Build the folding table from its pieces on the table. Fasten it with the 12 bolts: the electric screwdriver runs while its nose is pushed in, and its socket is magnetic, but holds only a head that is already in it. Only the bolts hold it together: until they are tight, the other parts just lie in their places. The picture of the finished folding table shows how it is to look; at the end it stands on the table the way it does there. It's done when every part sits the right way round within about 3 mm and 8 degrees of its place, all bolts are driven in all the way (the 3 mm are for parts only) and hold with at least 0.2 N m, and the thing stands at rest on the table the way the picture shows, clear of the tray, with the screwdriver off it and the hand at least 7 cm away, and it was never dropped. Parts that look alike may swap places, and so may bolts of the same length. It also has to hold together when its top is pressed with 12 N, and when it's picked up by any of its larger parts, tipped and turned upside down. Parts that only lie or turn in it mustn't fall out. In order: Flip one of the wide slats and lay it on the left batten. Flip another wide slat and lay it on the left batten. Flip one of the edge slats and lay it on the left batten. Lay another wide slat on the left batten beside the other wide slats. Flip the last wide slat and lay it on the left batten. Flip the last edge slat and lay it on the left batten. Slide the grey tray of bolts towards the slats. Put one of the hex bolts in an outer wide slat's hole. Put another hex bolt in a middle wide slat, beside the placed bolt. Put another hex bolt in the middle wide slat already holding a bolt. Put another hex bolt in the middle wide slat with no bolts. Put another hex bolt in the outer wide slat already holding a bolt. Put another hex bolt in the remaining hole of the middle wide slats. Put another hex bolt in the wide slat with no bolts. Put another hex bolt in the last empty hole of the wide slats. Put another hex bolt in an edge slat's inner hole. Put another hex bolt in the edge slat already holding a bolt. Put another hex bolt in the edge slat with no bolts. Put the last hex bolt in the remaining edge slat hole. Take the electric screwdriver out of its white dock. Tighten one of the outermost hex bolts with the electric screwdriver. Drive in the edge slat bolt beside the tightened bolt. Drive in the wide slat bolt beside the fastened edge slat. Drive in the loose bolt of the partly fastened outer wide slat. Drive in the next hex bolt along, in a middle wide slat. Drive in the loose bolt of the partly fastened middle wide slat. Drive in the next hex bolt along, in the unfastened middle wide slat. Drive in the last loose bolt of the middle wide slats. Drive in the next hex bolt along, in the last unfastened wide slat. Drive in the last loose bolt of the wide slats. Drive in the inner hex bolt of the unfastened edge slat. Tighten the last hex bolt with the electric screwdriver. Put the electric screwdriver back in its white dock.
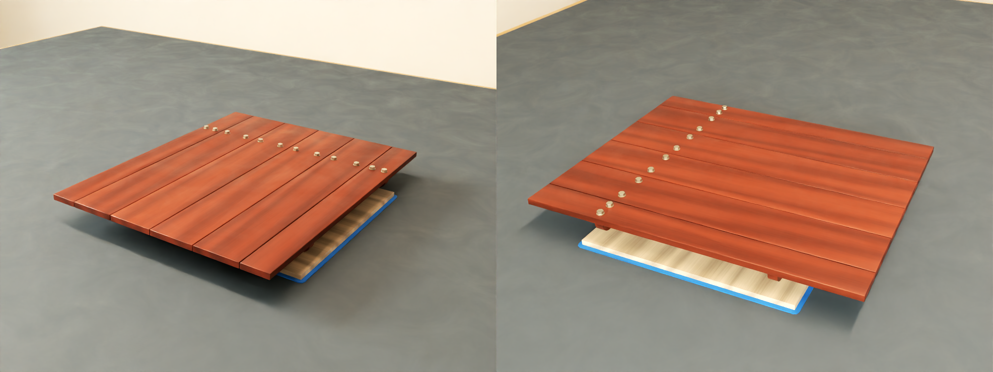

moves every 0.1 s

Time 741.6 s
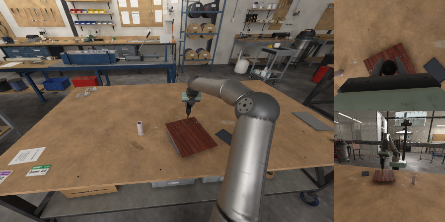C536 R539617430503591542600500494033e561550320

R511500504
R507502503
R504503501
R501502500
R500502499
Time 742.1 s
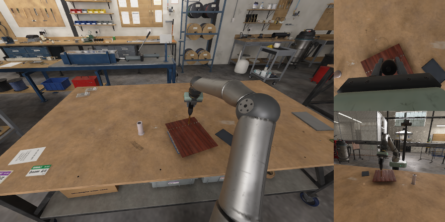C536 R541619431503591542600500494033e562552321

R500501499
R500501500
hold
R500500499
R500501499
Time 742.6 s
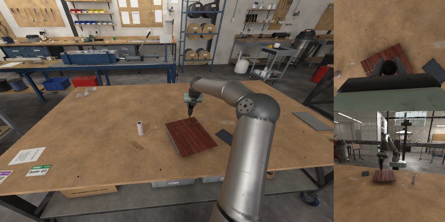C536 R541620431503591542600500494033e562552321

R500502500
R500502501
R500503500
R500504500
R500505500
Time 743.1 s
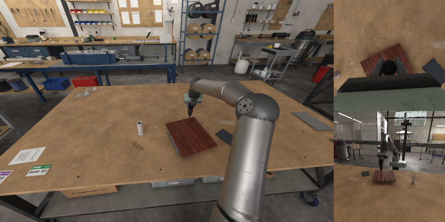C536 R541620431503591542600500494033e562552321

R500505500
hold
R501504500
hold
hold
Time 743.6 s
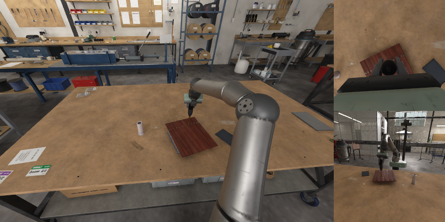C536 R541621431503591542600500494033e562552321

hold
hold
R500504500
hold
R500505500
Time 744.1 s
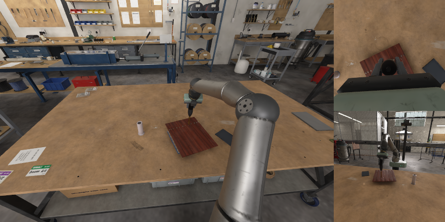C536 R541621431503591542600500494033e562552321

hold
hold
hold
hold
hold
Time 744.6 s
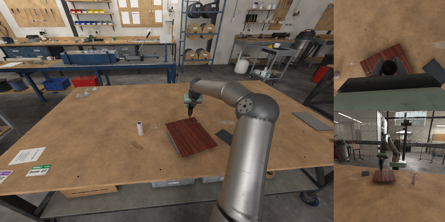C536 R541621431503591542600500494033e562552321

hold
hold
hold
hold
R500504500
